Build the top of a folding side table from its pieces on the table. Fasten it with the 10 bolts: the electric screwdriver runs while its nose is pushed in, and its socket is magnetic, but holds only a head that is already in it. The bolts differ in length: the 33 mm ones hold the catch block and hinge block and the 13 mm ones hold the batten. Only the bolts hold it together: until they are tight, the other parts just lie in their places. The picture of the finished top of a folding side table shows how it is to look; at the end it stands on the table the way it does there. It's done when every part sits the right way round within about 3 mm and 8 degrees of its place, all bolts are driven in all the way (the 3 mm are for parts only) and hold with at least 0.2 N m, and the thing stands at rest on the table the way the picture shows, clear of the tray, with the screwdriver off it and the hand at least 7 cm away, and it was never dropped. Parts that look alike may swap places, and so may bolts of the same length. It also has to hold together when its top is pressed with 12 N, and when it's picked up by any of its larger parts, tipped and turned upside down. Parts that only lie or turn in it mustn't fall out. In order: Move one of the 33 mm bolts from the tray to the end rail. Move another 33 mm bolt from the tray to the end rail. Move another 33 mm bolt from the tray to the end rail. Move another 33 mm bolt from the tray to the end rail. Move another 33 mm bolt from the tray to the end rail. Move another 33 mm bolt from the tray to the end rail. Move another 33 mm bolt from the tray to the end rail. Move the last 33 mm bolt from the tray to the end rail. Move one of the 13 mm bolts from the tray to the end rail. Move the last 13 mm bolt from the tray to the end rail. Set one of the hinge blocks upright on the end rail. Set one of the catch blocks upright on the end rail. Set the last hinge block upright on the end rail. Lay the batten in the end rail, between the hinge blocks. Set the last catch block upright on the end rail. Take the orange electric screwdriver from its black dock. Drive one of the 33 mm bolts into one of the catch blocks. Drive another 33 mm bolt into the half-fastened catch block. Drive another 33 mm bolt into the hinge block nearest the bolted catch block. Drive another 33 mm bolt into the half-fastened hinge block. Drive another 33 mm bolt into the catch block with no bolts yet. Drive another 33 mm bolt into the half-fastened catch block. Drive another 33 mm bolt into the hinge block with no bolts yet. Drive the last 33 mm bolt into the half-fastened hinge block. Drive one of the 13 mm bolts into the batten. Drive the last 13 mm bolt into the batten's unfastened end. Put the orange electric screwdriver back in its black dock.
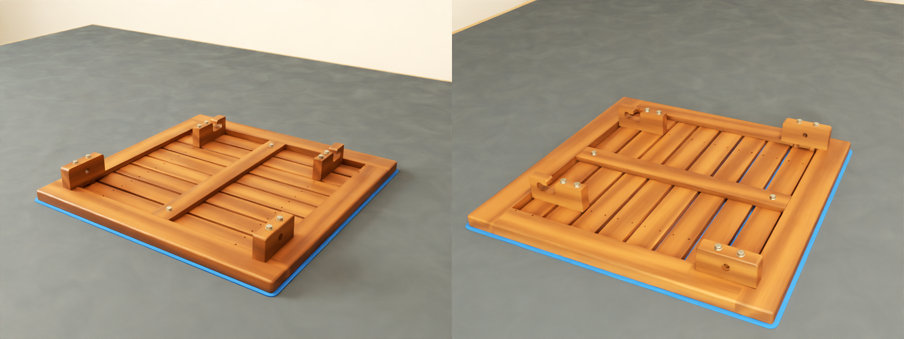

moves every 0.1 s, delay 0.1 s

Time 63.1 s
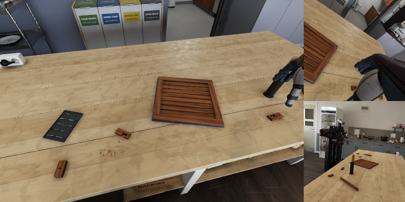C547 R585564319500600500529500596081t513490603i518589604m503590605r489590602l476588586e612538240 E516547

R499499500
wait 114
R500505501501502501500
R502513503502505503500e501501496
R504520506503509504500e501499494
R505525507505511505500
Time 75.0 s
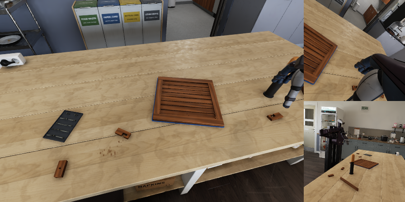C547 R586567319498600501532499595081t513490603i518589604m503590605r489590602l476588586e612538239 E516547

R505530508506513507500e503509496
R507533509506514508500
R507534509506514507500
R506534509506514507500
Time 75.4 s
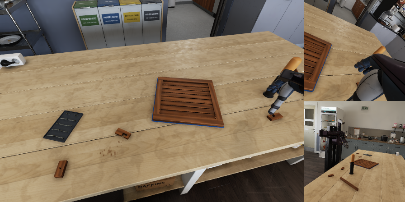C547 R588579323489599510549496587081t513490603i518589604m503590605r489590602l476588586e613541238 E516547

R506533510506514507500
R506534510506515508500
R506534509506515508500
R506533509506514507500
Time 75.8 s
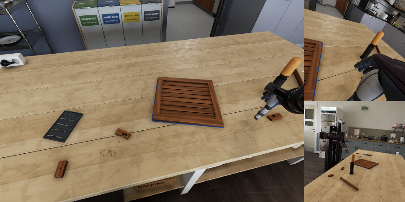C547 R591596328481595523569496573081t513490603i518589604m503590605r489590602l476588586e613550240 E516547

R506530509505513506500
R505526508505511506500
R504521506504509505500
R502516504503507503500
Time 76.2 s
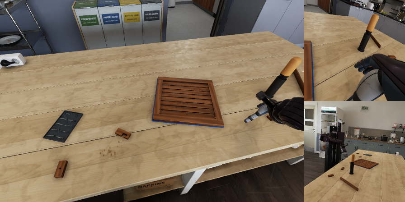C547 R594607332477592533580498560081t513490603i518589604m503590605r489590602l476588586e612555243 E516547

R501509502
hold
R499499499500500500500
R499499499
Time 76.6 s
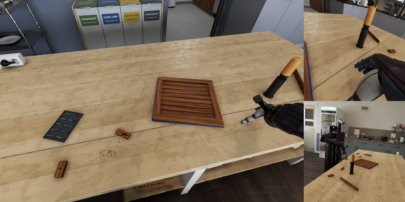C547 R595612333477590536583499555081t513490603i518589604m503590605r489590602l476588586e612558244 E516547

hold
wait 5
B498504506
B495512516
B491521528
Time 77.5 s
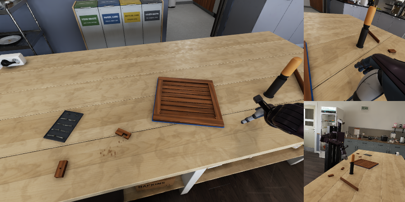C547 R594612333476590536583499555081t513490603i518589604m503590605r489590602l476588586e611558244 E516547

B486530539
B482537549
B479543559
B477547566
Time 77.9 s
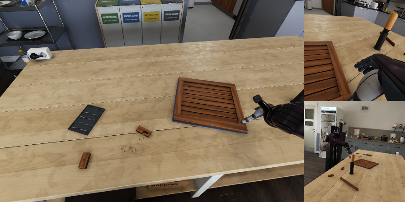C547 R594612333476590536583499555081t513490603i518589604m503590605r489590602l476588586e611557244 E516547

B474551571
B472555575
B471557579
B472556578
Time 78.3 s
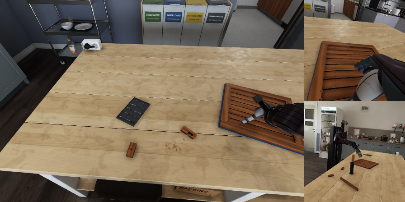C547 R594612333476590536583500555081t513490603i518589604m503590605r489590602l476588586e611557243 E516547

B472555577
B473553573
B475549567
B478545562
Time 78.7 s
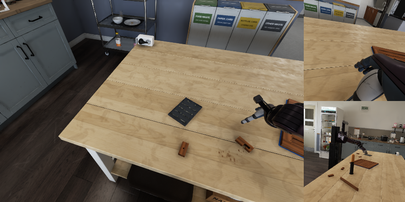C547 R595612333477590536583499555081t513490603i518589604m503590605r489590602l476588586e608558246 E516547

B481538553
B485532543
B489524533
B493516522
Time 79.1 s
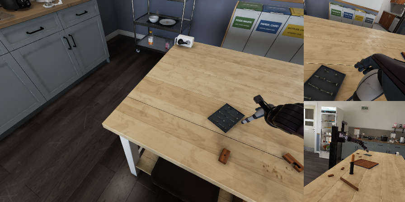C547 R595612333477590536583499555081t513490603i518589604m503590605r489590602l476588586e613558243 E516547

B497508510
hold
hold
hold
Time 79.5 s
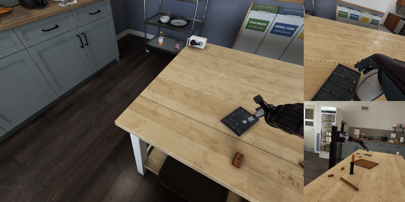C547 R595612333477590536583499555081t513490603i518589604m503590605r489590602l476588586e612558244 E516547

hold
hold
hold
hold
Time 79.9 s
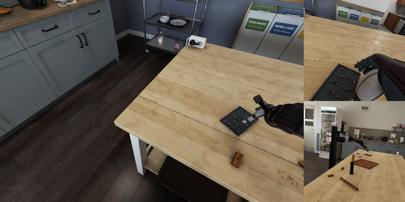C547 R595612333477590536583499555081t513490603i518589604m503590605r489590602l476588586e612558244 E516547

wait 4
Ri499500500m500490501r500495501l500499500
Ri497500500m500463490r500472498l501485506
Ri496500500m501451469r501448478l504459500
Ri496500500m502464462r502455460l506448478
Rm501485472r500477459l504465462
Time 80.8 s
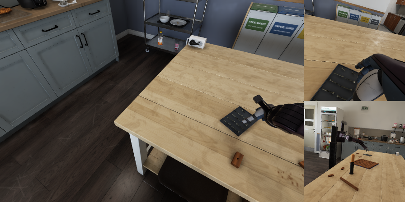C547 R595612333477590536583499555064t513490603i514589604m504544585r491546590l479556590e612558244 E516547

Rr501495476l502488468
Rm500498494l500500485
Rm500500496r501499497l500500495
Rl500500497
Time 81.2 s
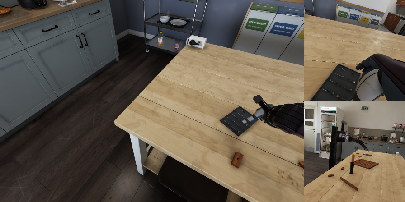C547 R595612333477590536583499555060t513489603i513588604m505536564r492534557l482533553e612558244 E516547

Rr500500499
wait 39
Rt500501500i500499500
R499504500t500508501i500491499
R499511499500499500500t500512496i500488492
R499515499t500514490i500489489
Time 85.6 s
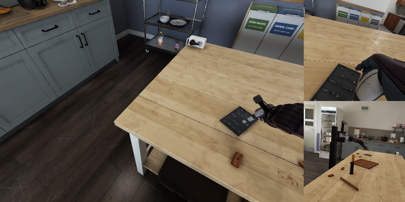C547 R595612333477590536583499555055t513492604i513584605m505537562r492534556l482533550e612558244 E516547

R499516499501499499500t500512487i500491488
R499516500501499499500t500510490i500497494
R499516500t500505495i501495497
R500517500500499500500t501511498i501489499
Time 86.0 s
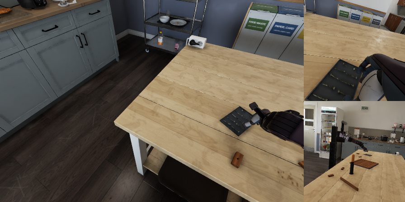C547 R595619333477590537582498557031t513509592i513569592m505537562r492534556l482533550e611561244 E516547

R500516499501498500500t500503500i500499500
R499516499t501509498i501495498m500500498r500500498l500500498
R499515499t501514496i502489495m501500497l501500498
R499510500500499499500t502518494i503483493r500500497l501500498
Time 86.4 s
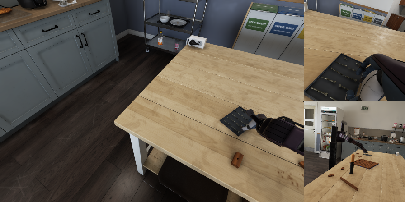C547 R595627333476590537581498558021t514517590i513564591m505537562r492534555l482533550e611565245 E516547

Rt502515495i502487495m500500497l501500498
R499500499500500500500t501511497i501492498r500500498
Rt501507499i501495500m500500497r500500498l500500498
R499499500t501506498i501495500r500500498l500500498
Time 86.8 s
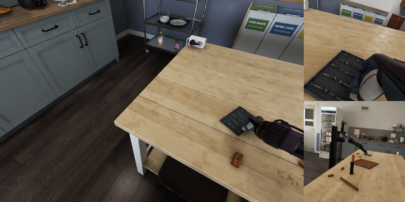C547 R595629333476590537581498559000t515536585i516547585m505537558r492533552l483533547e610566245 E516547

Rt501507497i501493499m500500498r500500498
Rt499490504i499505505m500500506r500500504l500500503
Rm500499506
Rm500500505l500500503
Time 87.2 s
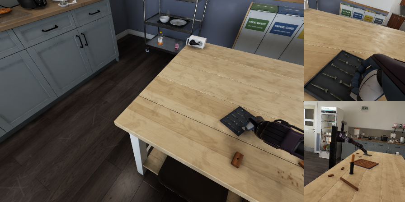C547 R595629333476590537581498559000t515536588i516546588m505537557r492533551l482533546e610566245 E516547

Ri499502501
Rr500501501l500500501
hold
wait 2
R498502502
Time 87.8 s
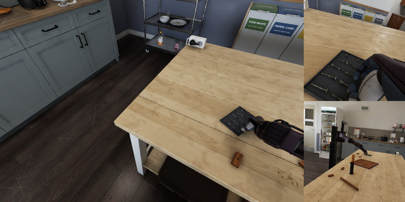C547 R595629333476590537581498559005t515527590i515552592m505537562r492534555l482533550e610566245 E516547

R495506507
R494508508500500499500
R497508504e497502507
R499506500
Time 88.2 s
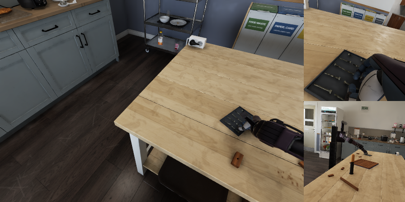C547 R593632336476590536581498559005t515527590i515552592m505537562r492534555l482533550e609568248 E516547

R499504499
R499503500
R499502500
hold
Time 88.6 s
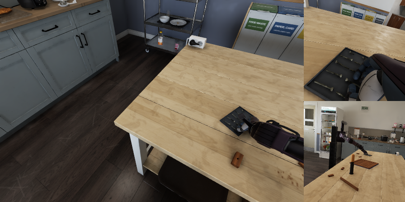C547 R594634336476590537581497559005t515527590i515552592m505537562r492534555l482533550e608568249 E516547

R499501499
Rt500505500i501495500
R499501500
Ri500495500
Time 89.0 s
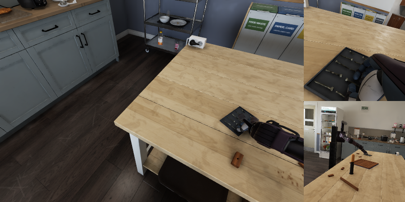C547 R594634336476590537581498559003t515528590i515550592m505537562r492534555l482533550e609568249 E516547

Rt499503500i500495499
Rt499503500i500495499
hold
Rt499499500i500499500
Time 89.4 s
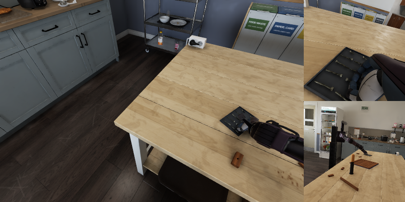C547 R594634336476590537581498559000t515533590i516544592m505537562r492534555l482533550e608568249 E516547

Rt500502498i501497498m500500499r500500499l500500499
Rm500500497r500500497l501500498
Rt500504498i500496498
Ri500496498m500500497r500500498l501500498
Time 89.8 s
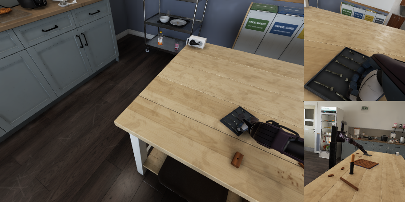C547 R594634336476590537581497559000t515533590i516544591m505537561r492534554l482533549e608568249 E516547

Rm500500497r500500498l500500498
Rr500500498l500500498
Rm500500497r500500498l500500498
Rr500500498
Rm500500498l500501499
Rr499501498l500501499
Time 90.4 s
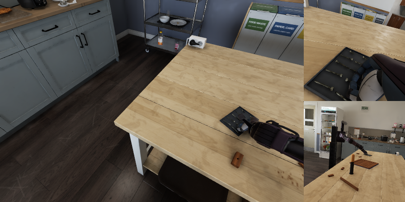C547 R594634336476590537581497559000t515533590i516543591m506537555r492534550l482533545e608568249 E516547

R499497500m500501499
R499495500l500501499
R499493500r500501499
R499490500
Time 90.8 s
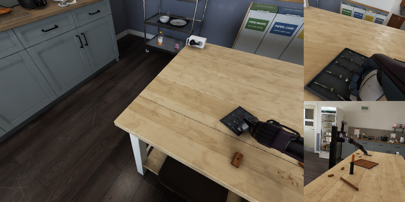C547 R593633336476590536581498559000t515533590i516543591m506538554r491535548l482534544e609568249 E516547

R500484500
R501478500t501504498
R502470499
R508467496500498499500
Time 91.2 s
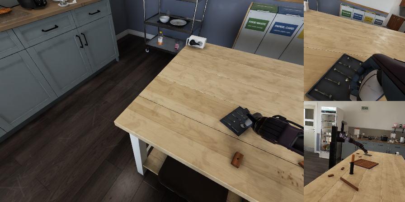C547 R594626336476590537581497559000t515533590i516543591m506538554r492535548l482535544e610565247 E516547

R522471490498495498500e509480481
R533478486498493498500
R539485483497492498500
R542490482497492497500
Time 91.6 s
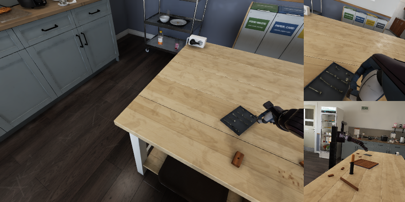C547 R605614331476591533576497564000t515533590i516543591m506538554r492535548l482535544e613557240 E516547

R543495482497492497500
R543499482497491497500e503493483
R542502483497491497500
R541505483497492496500
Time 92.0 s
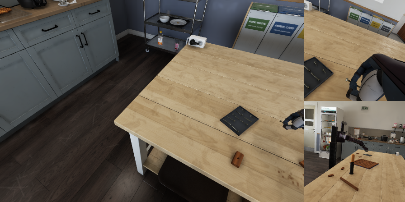C547 R623613323476594525568497574000t515533590i516543591m506538554r492535548l482535544e615554231 E516547

R536506485498493497500
R529505488498494497500
R522504491498495498500
R514504494499497498500
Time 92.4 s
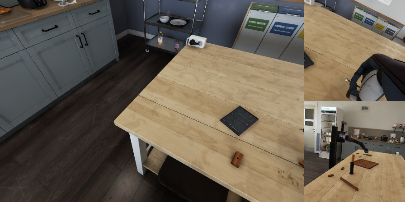C547 R638615317477595520560497580000t515533590i516543591m506538554r492535548l482535544e615555229 E516547

R506501497
hold
hold
hold
hold
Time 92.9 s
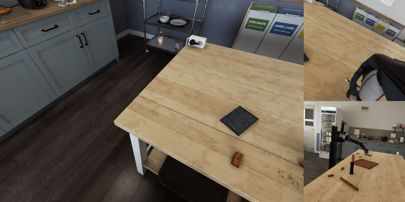C547 R641616316478596519558497581000t515533590i516543591m506538554r492535548l482535544e615555229 E516547

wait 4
B500497499
B501490495
R500500499 B502481491
R501501499500499501500 B503472486
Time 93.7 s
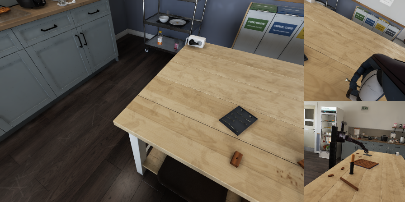C547 R641616316479596519558497581000t515533590i516543591m506538554r492535548l482535544e616555228 E516547

B503463483
R500500500500500500500 B503456479
Ri501497498 B504450477
R499499499 B504446474
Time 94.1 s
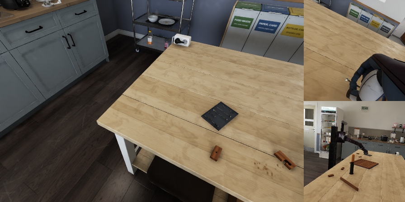C547 R641616316478596519558498581000t515533590i516543591m506538554r492535548l482535544e615555229 E516547

B504444473
B504442473
B504442473
B504444473
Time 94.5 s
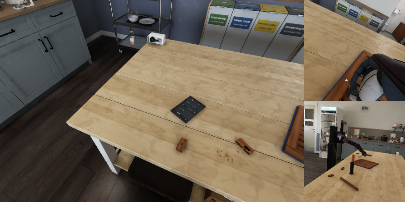C547 R641616316478596519558497581000t515533590i517543591m506538554r492535548l482535544e615555229 E516547

B504448475
B504452477
B503458480
B503465483
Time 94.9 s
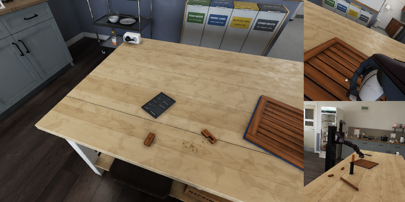C547 R641616316478596519558497581000t515533590i517543591m506538554r492535548l482535544e614555229 E516547

Rt501504498 B502473487
B502482491
B501492496
hold
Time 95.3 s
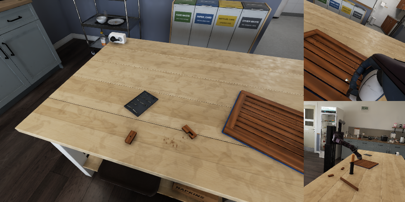C547 R640617316478596519558497581000t515533590i517543591m506538554r492535548l482535544e614555229 E516547

hold
hold
hold
hold
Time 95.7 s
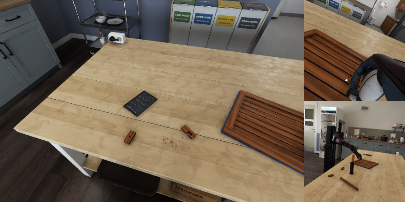C547 R641616316478596519558497581000t515533590i517543591m506538554r492535548l482535544e615555229 E516547

hold
hold
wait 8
R499501500
R499510500
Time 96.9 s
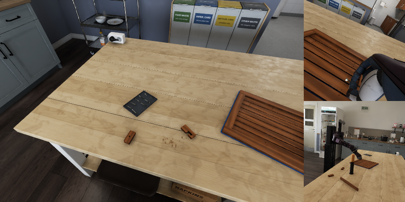C547 R641616316478596519558497581000t515533590i517543591m506538554r492535548l482535544e615555229 E516547

R499519501
R500523501
R501523501
R500519500500501500500
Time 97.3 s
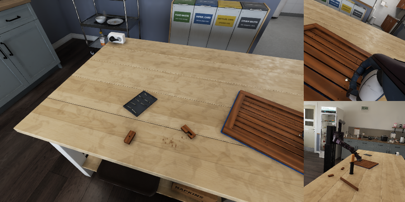C547 R641625316478596519558498581000t515533590i517543591m506538554r492535548l482535544e614558231 E516547

R499513500
R499508499
R499506499
R498504500
